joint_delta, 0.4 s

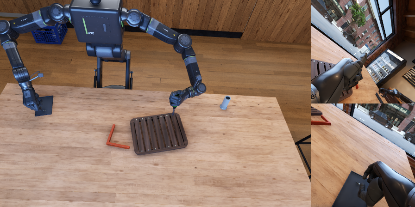R joints 46 72 -67 105 65 -34 29, 452 -318 797, -4 20 -98, 98 20 0, 4, tips 17 33 106, 18 61 108, 6 44 74, -10 40 66, -21 39 59. L joints 37 69 -56 56 8 81 148, 442 422 965, -10 -99 5, -99 9 -14, 0, tips 65 -95 79, 22 -33 65, 6 -30 62, -11 -27 57, -27 -39 73. Torso joints 283. Base. Camera 1212 330 1881, -61 3 -79, -2 100 6

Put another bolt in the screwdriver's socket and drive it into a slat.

R500500500500499499501500t500500500m500500500r500500500l500500500 L499490497485498511504500t499499500i500498496m500496494r500498496l500500497 B500500500
